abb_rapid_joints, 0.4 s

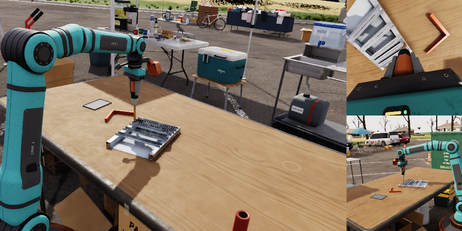R joints -15 6 93 0 80 18, 703 171 192, 1 -2 -100, 4 100 -2, 34. Base. Camera -182 -840 659, 70 59 -40, 67 -74 8
MoveAbsJ [-15.1,6.3,93.3,-0.2,80.0,17.7], vmax, fine, tool0;
g_MoveTo 33.7;
Set_base [0.0,0.0,0.0];

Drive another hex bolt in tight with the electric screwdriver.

MoveAbsJ [-15.1,5.9,93.7,-0.1,80.0,17.7], vmax, fine, tool0;
g_MoveTo 23.6;
Set_base [0.0,-0.2,0.0];
